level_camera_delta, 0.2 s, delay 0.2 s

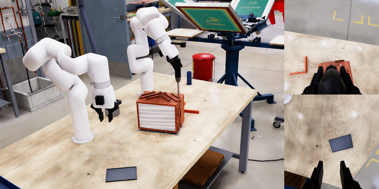R -209 617 1229, 0 100 0, 97 0 -23, 34. L 161 511 1600, 45 86 -24, -46 -1 -89, 34. Camera 907, -3 39 92, 100 7 0

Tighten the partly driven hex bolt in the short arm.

L500508502501500500466
